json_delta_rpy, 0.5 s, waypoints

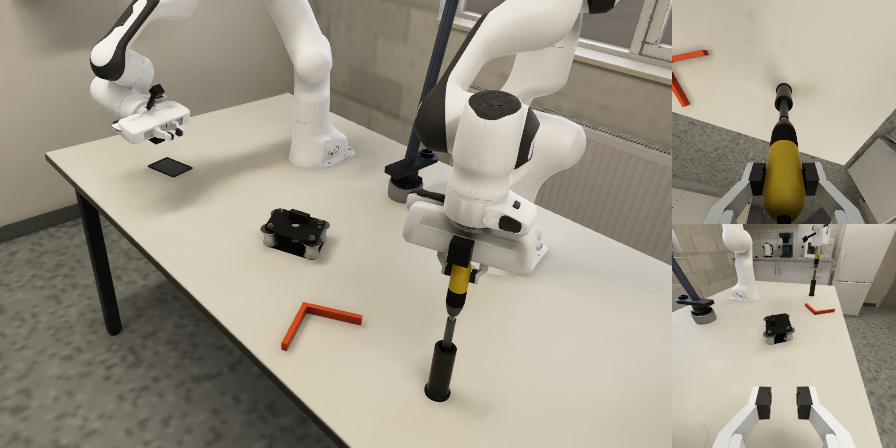R 528 -360 205, -26 94 -22, 96 27 0, 22. L 505 543 276, 0 0 -100, -37 93 0, 31. Camera 1164 945 818, -58 -62 -53, -74 67 4

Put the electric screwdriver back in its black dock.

{"right": {"position": {"x": 0.0, "y": -0.2, "z": 0.0}}, "left": {"position": {"x": 0.2, "y": 0.1, "z": -68.9}, "grip": 0.00}}
